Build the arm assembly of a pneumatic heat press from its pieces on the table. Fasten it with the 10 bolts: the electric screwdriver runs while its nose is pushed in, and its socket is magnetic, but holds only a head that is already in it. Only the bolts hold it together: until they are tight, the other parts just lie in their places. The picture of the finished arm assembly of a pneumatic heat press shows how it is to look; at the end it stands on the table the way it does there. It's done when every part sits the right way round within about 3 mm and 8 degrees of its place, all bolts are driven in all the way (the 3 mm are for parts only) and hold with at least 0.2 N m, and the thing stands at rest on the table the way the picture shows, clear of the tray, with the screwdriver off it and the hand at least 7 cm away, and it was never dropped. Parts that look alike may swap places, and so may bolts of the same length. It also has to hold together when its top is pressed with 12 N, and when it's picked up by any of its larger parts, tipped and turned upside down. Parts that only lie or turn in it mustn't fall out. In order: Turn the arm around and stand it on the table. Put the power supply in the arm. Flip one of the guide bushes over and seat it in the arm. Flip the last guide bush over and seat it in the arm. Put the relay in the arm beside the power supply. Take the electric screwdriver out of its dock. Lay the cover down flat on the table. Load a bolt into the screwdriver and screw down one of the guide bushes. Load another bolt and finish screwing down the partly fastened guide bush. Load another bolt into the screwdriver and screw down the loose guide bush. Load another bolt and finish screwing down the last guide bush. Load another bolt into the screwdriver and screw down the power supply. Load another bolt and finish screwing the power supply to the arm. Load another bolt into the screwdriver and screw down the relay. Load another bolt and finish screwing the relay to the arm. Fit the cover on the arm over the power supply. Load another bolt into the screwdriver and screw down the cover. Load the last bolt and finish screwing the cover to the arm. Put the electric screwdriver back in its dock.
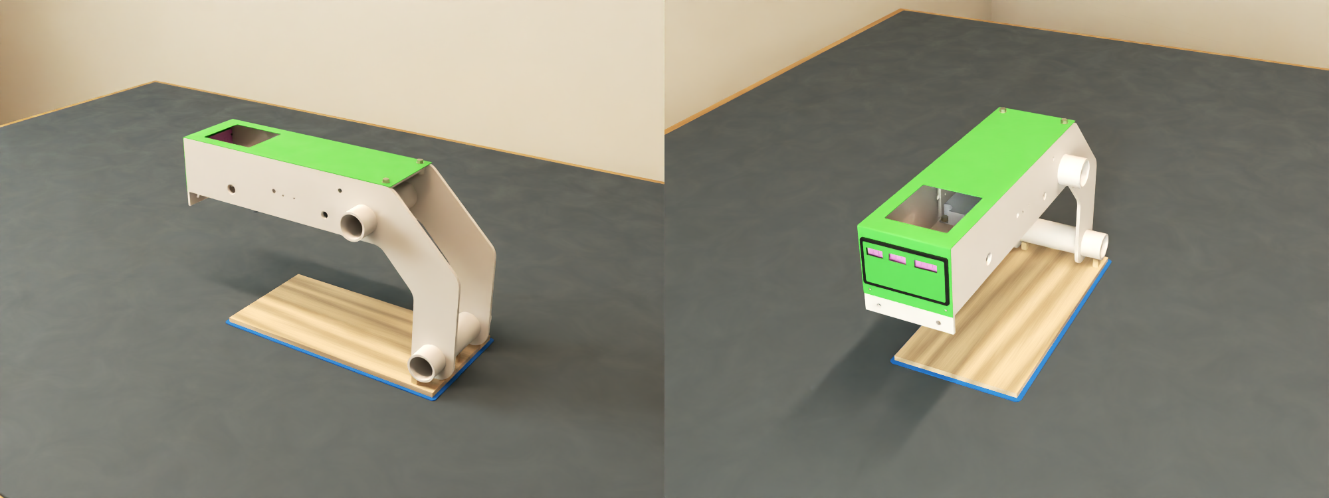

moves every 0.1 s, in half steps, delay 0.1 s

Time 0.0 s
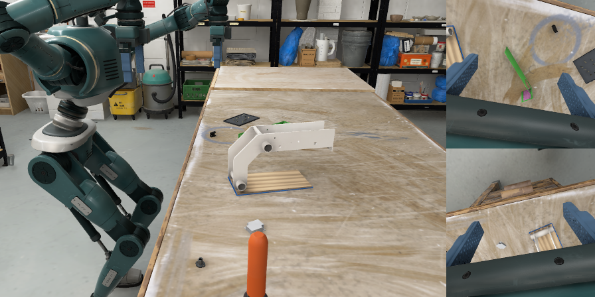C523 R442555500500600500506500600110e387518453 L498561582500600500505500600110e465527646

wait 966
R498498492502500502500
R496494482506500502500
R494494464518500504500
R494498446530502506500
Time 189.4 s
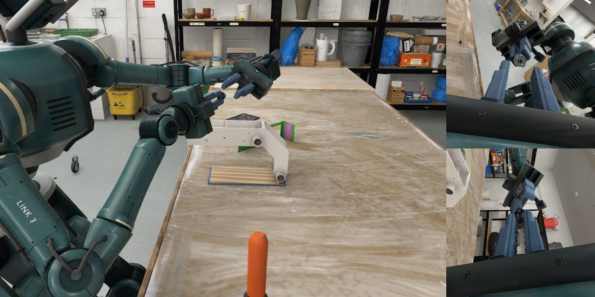C523 R499559472554491584475403506011e442607369 L503559479446508416425449543030e465567553

L484504474
L484504478
L488502482
L492500486500500500470
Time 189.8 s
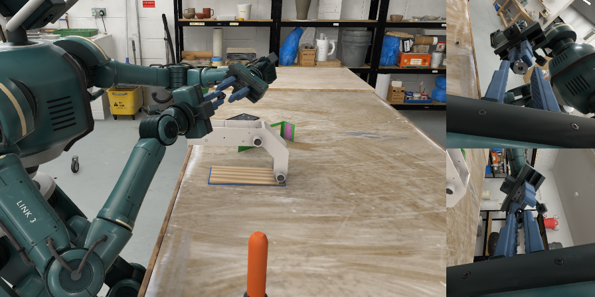C523 R499559472554491584475403506011e442607369 L500560474446508416425449543030e465568554

L496498492
L498500496
hold
hold
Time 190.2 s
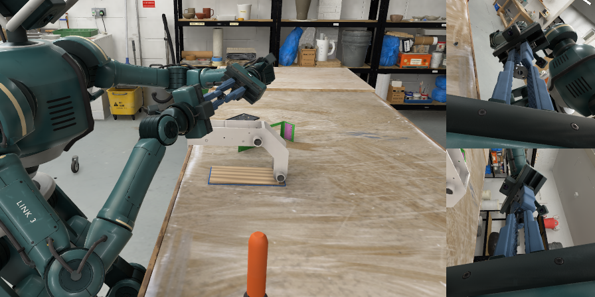C523 R499559472554491584475403506011e442607369 L499560473446508416425449543019e465569554

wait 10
R500500500500500498515
hold
R500500500500500500500
hold
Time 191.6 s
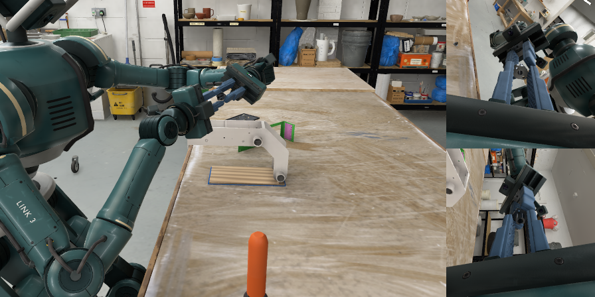C523 R499559472554491584474404506026e441607369 L499560472446508416425449543019e465569554

hold
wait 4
R494500492
R488502484
R482502476
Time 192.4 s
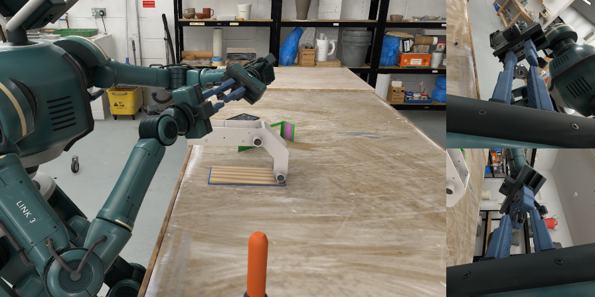C523 R498559471554491584475403506026e440607368 L499560473446508416425449543019e465569554

R482502472
R484502476
R490502482
hold
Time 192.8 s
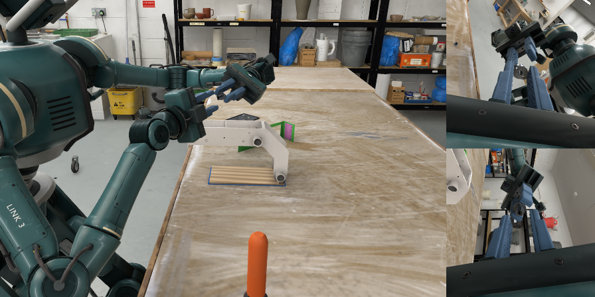C523 R494560466554491584475403506026e437606362 L499560472446508416425449543019e465569554

R500500498
R500500500
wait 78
R500506492498500504500 L498502508504502498500
R500512482496500510500 L496508518512504496500
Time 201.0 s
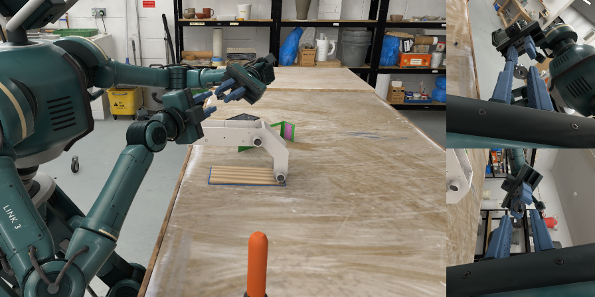C523 R494560464554492584476403506026e436606361 L499560473446509417425449543019e465568554

R498524464492500518500 L494516534524506490500
R495536448486500528500 L493528552538508486500
R493548428483502538500 L489534572550512479500
R491552414481504544500 L487540584558514475500
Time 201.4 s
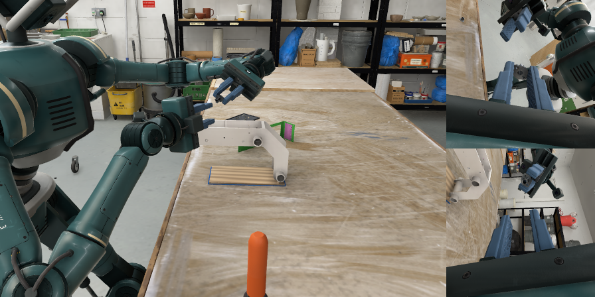C523 R493567454554509583495401515026e433599350 L497565484443535426423447535019e464562557

R491558404477506548500 L487542592564514473500
R491558402477508548500 L489542596564512473500
R491558404477510546500 L491540596564512471500e478444528
R491558404477512546500e461440453 L493540598564510469500e470432532
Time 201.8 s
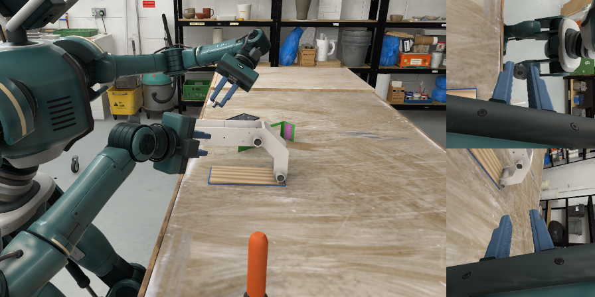C523 R491580433550541576530409530026e423584334 L495574504449574456414451518019e460552563

R491560406475514546500 L493546594562510469500e466436532
R491562404475516544500 L495556590560508471500e464450528
R491558402475518542500 L497560574552508473500
R487562402473520542500 L497568556542506477500e480494516
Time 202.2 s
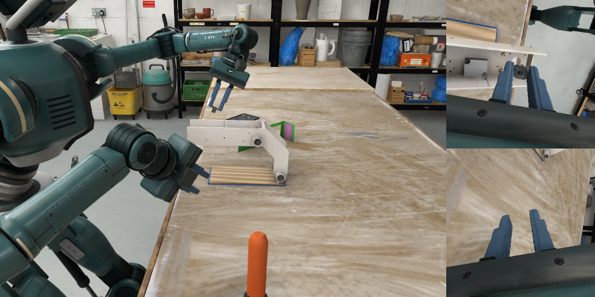C523 R489593413540568561560430539026e417575327 L494585523466594495406466506019e453541569

R489560402471524540500 L500570534528504484500
R489558402471524538500 L502564518516502492500
R487558402470524536500 L502558506506502496500
R487560404468526536500 L502548502
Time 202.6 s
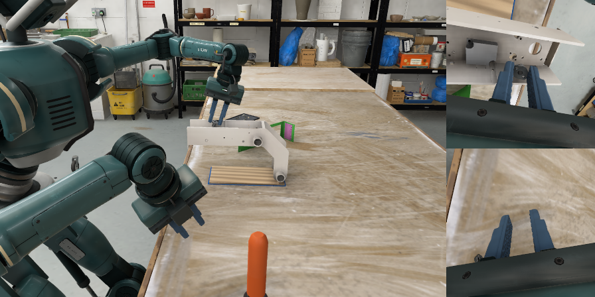C523 R487605392526588539583459538026e414571325 L494599528473596509404473503019e452544570

R487564406466528534500 L500534502
R487566410466528532500 L500520502
R487564420466526526500 L500510500
R489558434470524522500
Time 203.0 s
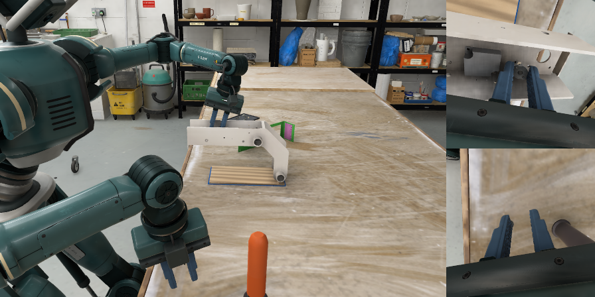C523 R484619373509599513596488526026e416572325 L494604528474596509404473504019e452546571

R493544454476518516500
R496530470484512510500
R498516486492506506500
hold
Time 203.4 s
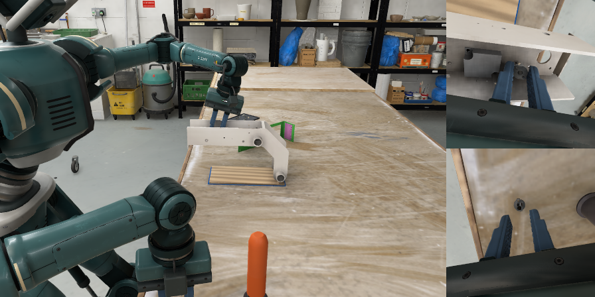C523 R483626366501600500599499517026e418574327 L494604528473596509404473504019e452546571

R500500500498500500500
hold
hold
hold
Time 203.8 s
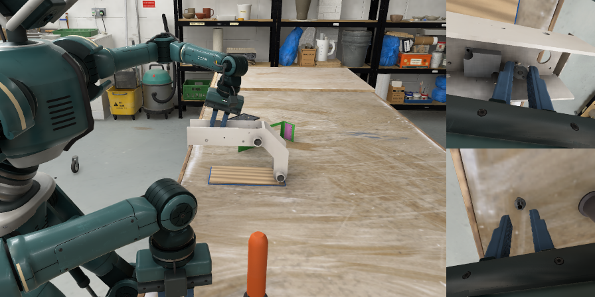C523 R483626366501600500599499517026e418574327 L494604528473596509404473504019e452546571

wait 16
L500502500
L500502502
L500504504502498500500
L500504504
L498504502
